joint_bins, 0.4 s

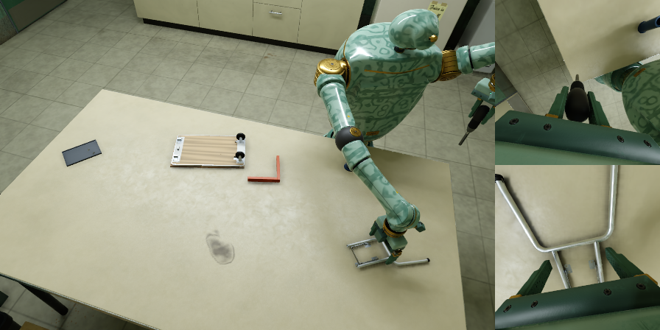R joints 97 8 -101 32 -112 94 -102, 687 -172 787, 0 -1 -100, 99 13 0, 101. L joints 158 45 -114 117 164 -109 38, 407 194 1092, 1 -1 -100, -87 -50 -1, 34. Torso joints 217. Base. Camera 1160 -710 1854, -64 9 -76, 14 99 1

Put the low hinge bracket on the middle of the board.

124 125 128 120 129 125 125 234 128 128 128 128 128 128 128 56 128 128 128 128
